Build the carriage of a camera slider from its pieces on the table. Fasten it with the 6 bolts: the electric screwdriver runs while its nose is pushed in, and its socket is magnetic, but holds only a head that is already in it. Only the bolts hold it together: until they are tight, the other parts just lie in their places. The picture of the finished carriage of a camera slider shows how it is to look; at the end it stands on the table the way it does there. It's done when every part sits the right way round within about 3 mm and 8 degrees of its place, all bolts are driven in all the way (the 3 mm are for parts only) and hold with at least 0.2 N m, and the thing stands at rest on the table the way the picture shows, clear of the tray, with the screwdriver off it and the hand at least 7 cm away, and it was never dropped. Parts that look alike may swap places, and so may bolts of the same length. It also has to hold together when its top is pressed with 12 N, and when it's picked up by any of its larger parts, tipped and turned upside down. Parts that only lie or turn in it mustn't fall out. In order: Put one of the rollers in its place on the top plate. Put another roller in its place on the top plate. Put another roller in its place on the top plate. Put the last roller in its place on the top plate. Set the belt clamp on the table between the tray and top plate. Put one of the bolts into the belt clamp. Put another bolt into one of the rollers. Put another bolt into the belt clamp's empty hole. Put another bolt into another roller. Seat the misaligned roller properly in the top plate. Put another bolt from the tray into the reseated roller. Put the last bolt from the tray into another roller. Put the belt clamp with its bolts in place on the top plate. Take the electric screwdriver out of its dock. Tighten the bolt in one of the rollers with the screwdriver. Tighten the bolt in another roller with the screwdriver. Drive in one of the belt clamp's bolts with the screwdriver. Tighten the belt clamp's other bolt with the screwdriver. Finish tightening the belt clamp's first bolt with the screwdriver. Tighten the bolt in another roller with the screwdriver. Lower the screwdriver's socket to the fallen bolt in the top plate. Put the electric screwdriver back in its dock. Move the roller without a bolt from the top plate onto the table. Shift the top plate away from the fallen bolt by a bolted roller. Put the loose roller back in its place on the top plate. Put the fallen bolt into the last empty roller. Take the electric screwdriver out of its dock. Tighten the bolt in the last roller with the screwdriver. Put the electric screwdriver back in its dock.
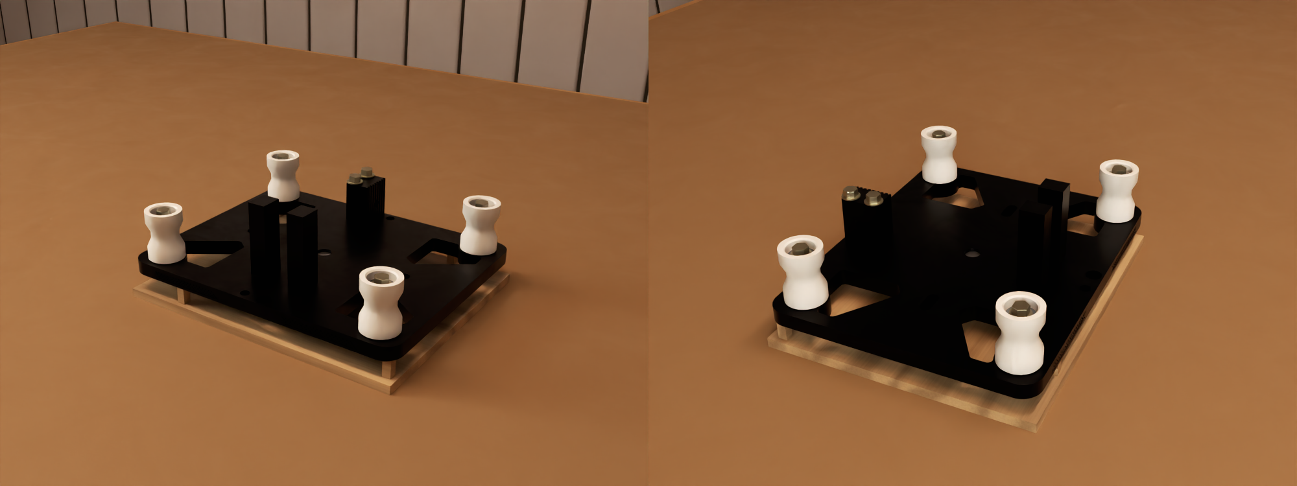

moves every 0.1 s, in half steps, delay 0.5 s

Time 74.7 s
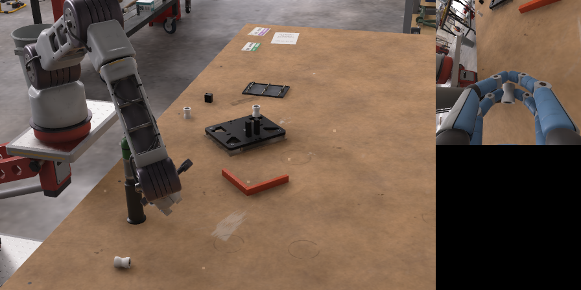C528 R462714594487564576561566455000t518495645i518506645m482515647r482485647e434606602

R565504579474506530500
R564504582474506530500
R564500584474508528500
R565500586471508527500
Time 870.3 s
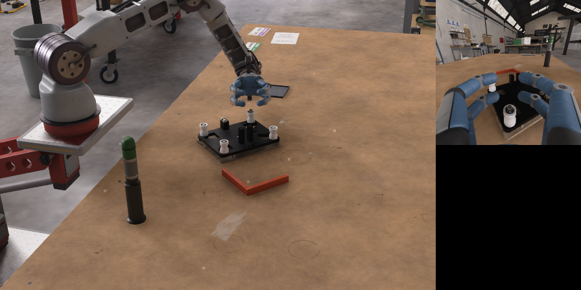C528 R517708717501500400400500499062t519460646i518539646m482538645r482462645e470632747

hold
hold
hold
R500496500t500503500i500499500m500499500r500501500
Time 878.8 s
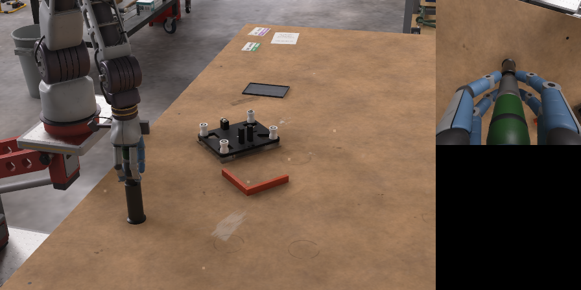C528 R441701597500600500508500600019t519483647i518518647m482518647r482483647e409565649

Rt500515494i500480492m500483492r500519491
Rt500524488i500467482m500470482r500531481
R501504502t500527485i500462477m500465477r500536475
Rm500466478r500535476
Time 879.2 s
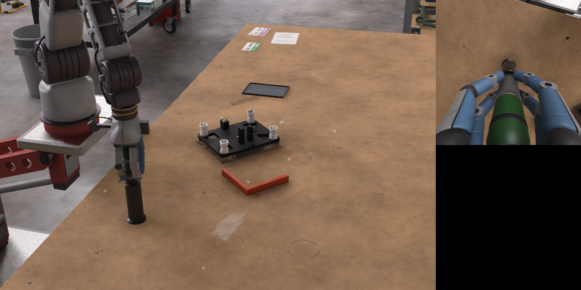C528 R441701597500600500508500600015t519485647i518516647m482513647r482488648e409565649

Rt499524486m500468480r500534477
hold
hold
hold
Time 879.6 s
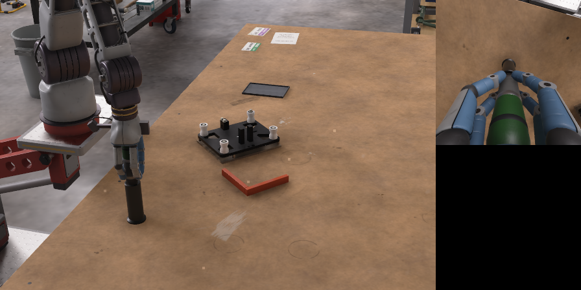C528 R441701597500600500508500600006t520490646i518512646m482509645r482492646e409565649

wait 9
Ri501465478m501469480r501534477
Ri501465478m501469480r501534477
Ri501465478m501469480r501534477
R501494502i501465478m501469480r501534477
R501474502t498524486i501465478m501469480r501534477
R501446502i501465478m501469480r501534477
R500416500i501465478m501469480r501534478
R497400499i501465478m501469480r501533478
R499392498i501465478m501469480r501533478
R510400509i501465478m501469480r501533478
R524420534i501465478m501469480r501533478
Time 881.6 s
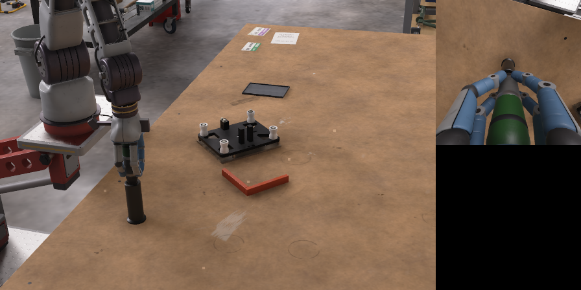C528 R441696598500600500508500600006t519490646i518512646m482509645r482492646e408564652

R539450559i501465478m501469480r501533478
R552478579i501465478m501469480r501533478
R557498593i501465478m501469480r501533478
R557506599i501465478m501469480r501533478
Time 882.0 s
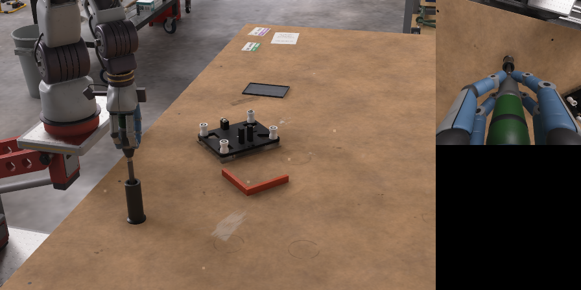C528 R441675598501600500508500600006t519490646i518512646m482509645r482492646e400559664

R559506598i501465478m501469480r501533478
R560506596i501465478m501469480r501533478
R559508594t498523487i501465478m501469480r501533478
R561508593i501465478m501469480r501533478
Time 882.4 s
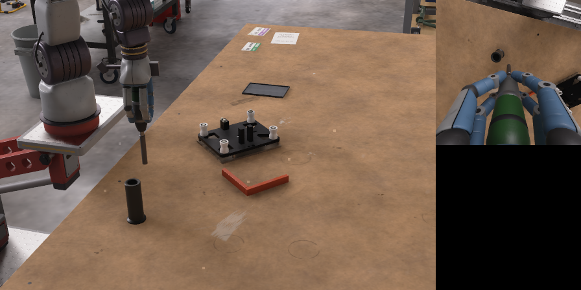C528 R451669613500600499508500600006t519490646i518512646m482509645r482492646e398556674

R561508593i501465478m501469480r501533478
R560508591i501465478m501469480r501533478
R560506591i501465478m501469480r501533478
R562508595i501465478m501469480r501533478
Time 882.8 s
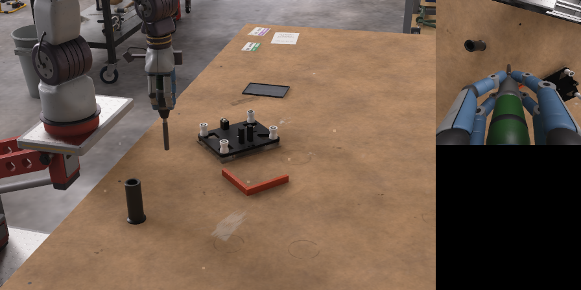C528 R463671633500600499508501600006t519490646i518512646m482509645r482492646e399556679

R564506597i501465478m501469480r501533478
R563502593i501465478m501469480r501533478
R564502590i501465478m501469480r501533478
R564504590i501465478m501469480r501533478
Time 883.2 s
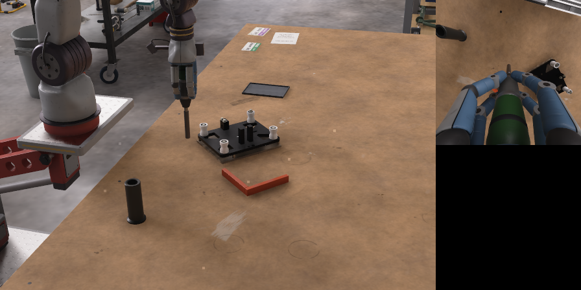C528 R476672653500600499508501600006t519490646i518512646m482509645r482493646e403556682

R564508590i501465478m502469480r501533478
R562506591i502465478m502469480r502533478
R563508593i502465478m502469480r502533478
R564508595i502465478m502469480r502533478
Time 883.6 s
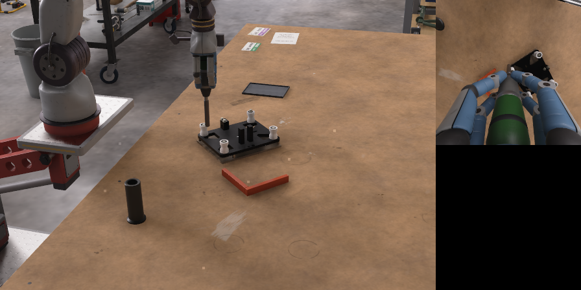C528 R488673672500600499508501600005t519490646i518512646m482509645r482493646e411558685

R563508593i502465478m502469480r502533478
R559508588i502465478m502468480r502533478
R552508579i502465478m502468480r502533478
R547510571i502465478m502468480r502533478
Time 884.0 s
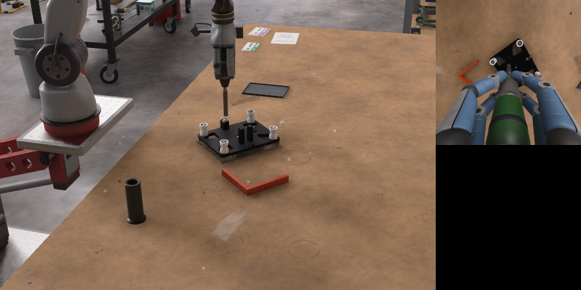C528 R501675691500600499508501600005t519490646i518512646m482509645r482493646e422561689

R538512557i502465478m502469480r502533478
R525520538i502465478m502469480r502533478
R513518521i502465478m502469480r502533478
R505512509i502465478m502469480r502533478
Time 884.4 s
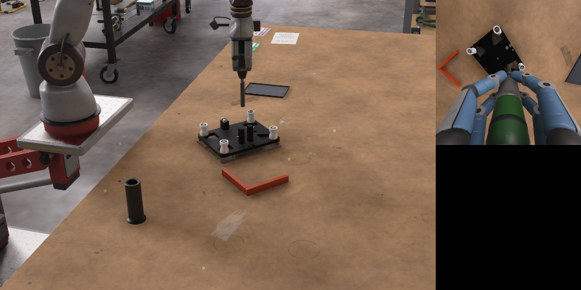C528 R513677709500600500508500600005t519490646i518512646m482509645r482493646e433566696

Ri502465478m502469480r502533478
Ri502465477m502469479r502533478
Ri502465477m502469479r502533478
Ri502465477m502469479r502533478
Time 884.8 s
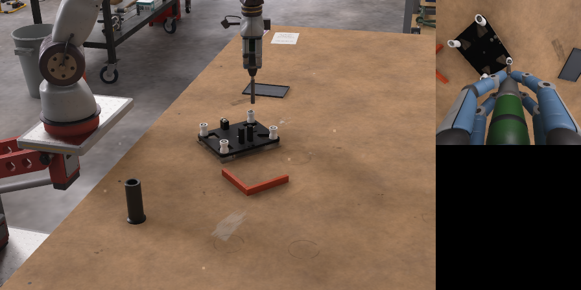C528 R519681718500600500508500600005t519490646i518512646m482509645r482493646e439570700

Ri502465478m502469480r502533478
Ri502465478m502469480r502533478
Ri502465477m502469479r502532478
Ri502465477m502469479r502532478
Ri502465477m502469479r502532478
Ri502465477m502469479r502533478
Ri502465477m502469479r502533478
Ri502465477m502469479r502532478
Ri502465477m502469479r502532478
Ri502465477m502469479r502532478
Ri502465477m502469479r502532478
Ri502465477m502469479r502532478
Ri502465477m502469479r502532478
Ri502465477m502469479r502532478
Ri502465477m502468479r502532478
R496502499i502465477m502468479r502532478
R491508499i502465477m502468479r502532478
R489510498t497523487i502465477m503469479r503532478
R488510496i503465477m503469479r503532478
R491508497i503465477m503468479r503532478
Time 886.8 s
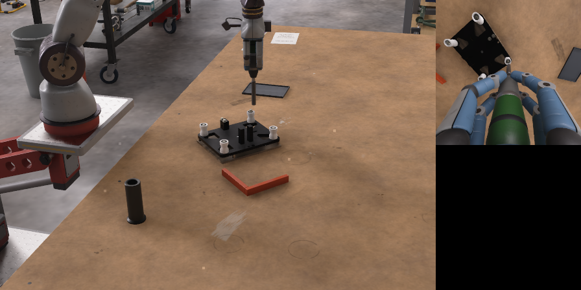C528 R519681718501600500508500600005t519490646i518512646m482509645r482493646e440570701

R495508497i503465477m503468479r503532478
R500506500i503465477m503468479r503532478
R500506500i503465477m503468479r503532478
R500504500i503465477m503468479r503532478
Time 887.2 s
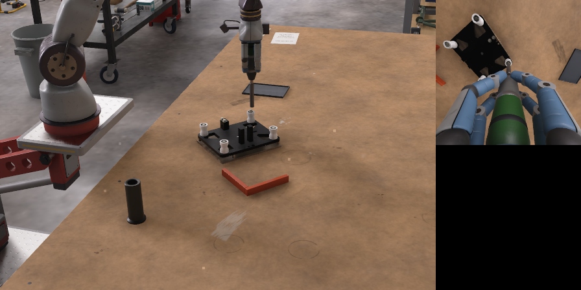C528 R517683718501600500508500600005t519490646i518512646m482509645r482493646e439570700

R500506500i503465477m503468479r503532478
R499508498i503465477m503468479r503532478
R499508496i503465477m503468479r503532478
R501508496i503465477m503468479r503532478
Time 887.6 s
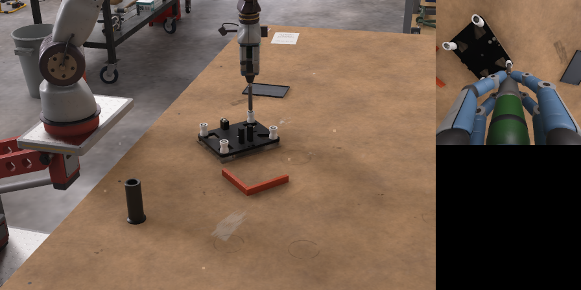C528 R517685718501600500508500600005t519490646i518512646m482509645r482493646e439570700

R501510497i503465478m503468479r503532479
R501510497i503465478m503468479r503532479
Ri503465478m503468479r503532479
R499504498i503465477m503468479r503532479
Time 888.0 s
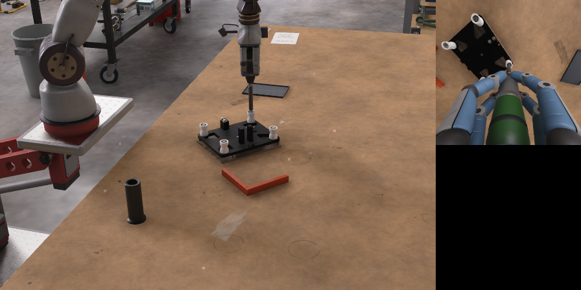C528 R517686717501600500508500600005t519490646i518512646m482509645r482493646e439570700

R499500496i503465477m503468479r503532479
Rt499524486i500466478r500533477
hold
R501498497
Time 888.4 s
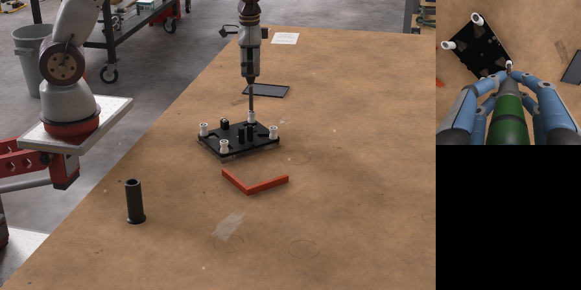C528 R517686717501600501508499600005t519490646i518512646m482509645r482493646e440570700

hold
hold
hold
hold
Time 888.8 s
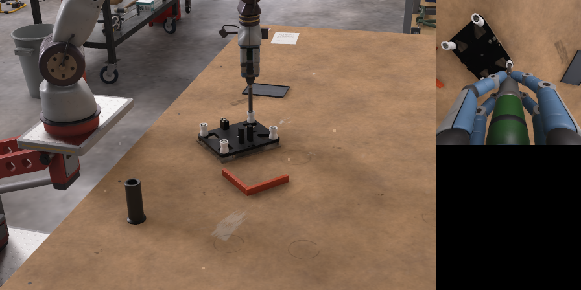C528 R517686717501600501508499600005t520491645i518512646m482509645r482494646e440570700

hold
hold
hold
hold
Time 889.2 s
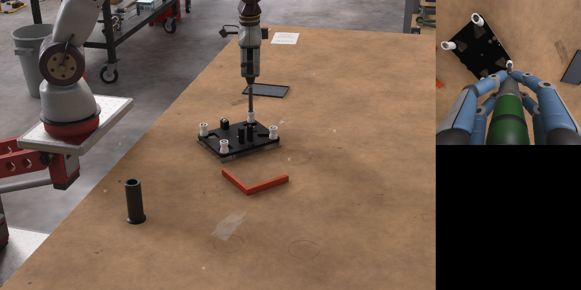C528 R517686717501600501508499600005t520491645i518512646m482509645r482494645e440570700

Rt498522487
hold
hold
hold
hold
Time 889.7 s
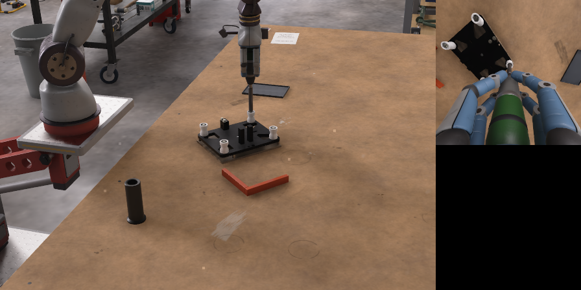C528 R517686717501600501508499600005t520492645i518512646m482509645r482494645e440570700

hold
hold
hold
hold
hold
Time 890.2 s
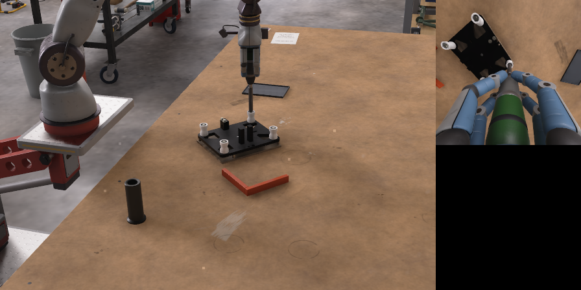C528 R517686717501600501508499600005t520492645i518512646m482509645r482494645e440570700

R502496499493500498500
R504496501
R504498499495500497500
R501500497
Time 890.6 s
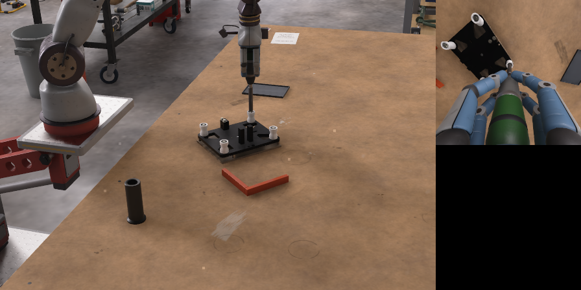C528 R517686717501600501508499600005t520492645i518512646m482509645r482494645e440570700

R501502497
hold
hold
hold
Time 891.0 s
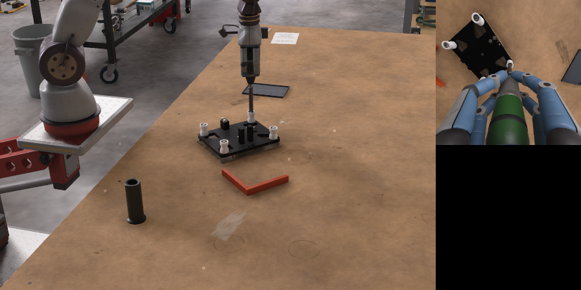C528 R517686717501600500508500600005t520492645i518513646m482509645r482494645e440570700

hold
hold
R501504497
hold
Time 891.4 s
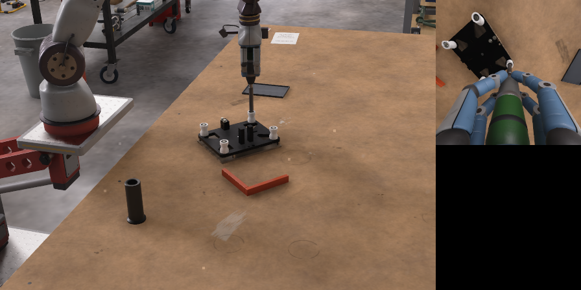C528 R517686717502600500508500600005t520492645i518513646m482509645r482494645e440570700

hold
Rr501531478
hold
Ri501464478m501469479r501531478
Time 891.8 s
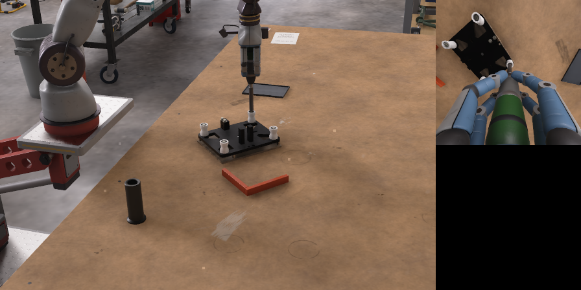C528 R517686717502600500508500600005t520492645i518513646m482509645r482494645e440570700

Ri501464478m501469479r501531478
Ri501464478m501469479r501531478
Ri501464478m501469479r501531478
Ri501464478m501469479r501531478
Ri501464478m501469479r501531478
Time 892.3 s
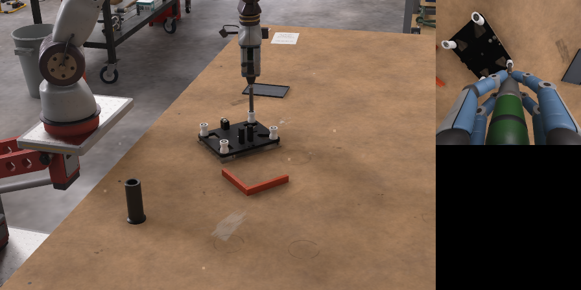C528 R517686717502600500508500600005t520492645i518513646m482508645r482494645e440570700

Ri500465478
hold
hold
hold
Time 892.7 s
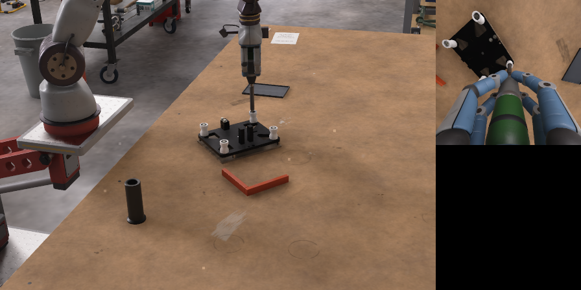C528 R518686717503600499508501600004t520492645i518512646m482508645r482494645e439570700

hold
R499504503
R499500503
R499496503
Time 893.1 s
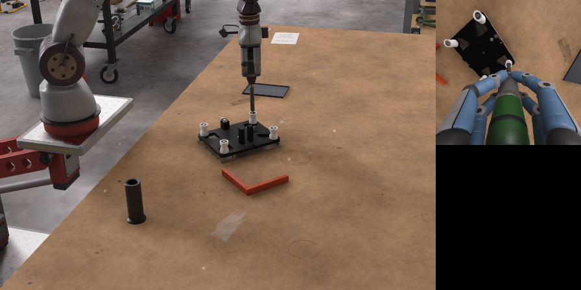C528 R518686716503600498508502600003t520492645i518512646m482507645r482494645e439570701

hold
hold
hold
hold
